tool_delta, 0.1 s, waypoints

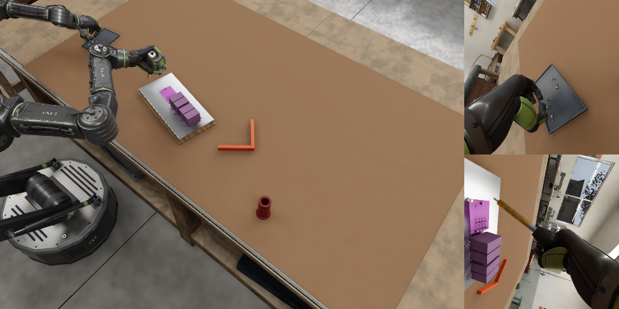R -232 905 930, 82 45 -34, 41 -5 91, 0, tips 36 66 101, 20 36 70, 5 35 70, -9 31 66, -21 30 63. L -631 1083 1328, -15 98 16, -59 4 -80, 1, tips 18 -35 106, 19 -59 108, 6 -44 74, -10 -40 66, -22 -39 59. Base. Camera 1863, 0 84 54, 100 0 0

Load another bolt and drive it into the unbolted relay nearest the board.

R452449560513465490500t498504498i502508486m500509488r499510486l501511487 L500500500500500500499t500500500i500500500m500500499r500500500l500500500 B500501500
